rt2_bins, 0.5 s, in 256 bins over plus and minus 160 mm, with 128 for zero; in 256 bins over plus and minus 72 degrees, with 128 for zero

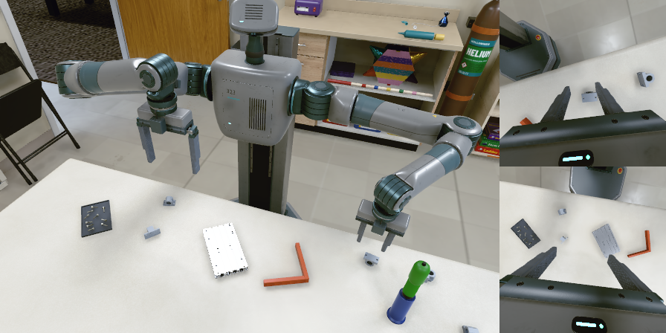R 517 -68 312, 0 0 -100, 0 100 0, 128. L 379 504 61, -21 1 -98, 14 99 -2, 62. Base. Camera 1135 379 889, -73 -27 -63, -35 94 1

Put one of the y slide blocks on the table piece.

0 128 128 128 128 128 128 0 140 132 121 128 117 127 131 128 128 128
